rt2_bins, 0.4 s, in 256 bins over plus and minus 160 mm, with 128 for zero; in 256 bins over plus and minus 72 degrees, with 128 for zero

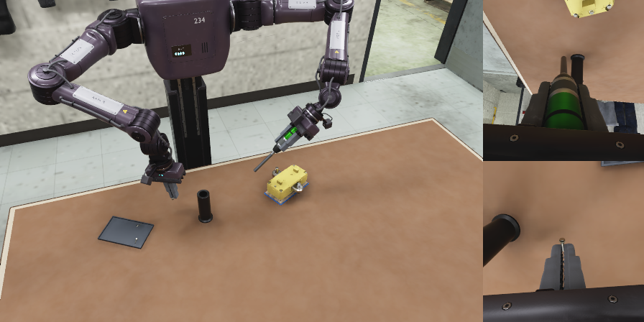R 444 -156 837, 4 14 -99, -55 -83 -14, 2. L 456 206 962, 0 -72 -69, 100 0 0, 29. Base. Camera 1359 -214 1736, -72 23 -65, 31 95 -1

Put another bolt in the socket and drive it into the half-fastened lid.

0 121 170 134 127 120 186 255 121 134 120 110 128 128 255 128 128 128
